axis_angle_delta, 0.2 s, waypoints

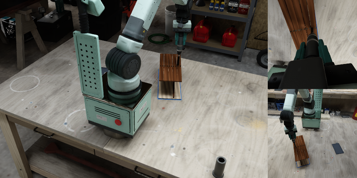R 486 -128 283, 0 1 -100, 38 -93 -1, 31. Camera -927 -554 1003, 72 37 -58, 45 -89 -1

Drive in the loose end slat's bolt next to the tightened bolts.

position: 0.0 0.0 0.0; gripper: 2.1
